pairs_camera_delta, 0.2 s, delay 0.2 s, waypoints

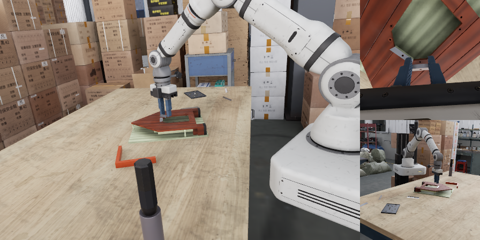R -60 -30 1099, 8 93 35, 74 18 -65, 28. Base. Camera 427, -8 -94 -34

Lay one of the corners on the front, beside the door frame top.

position x=+0 y=+11 z=+4 rotation rx=-0.1 ry=-0.4 rz=+0.0 grip=-2
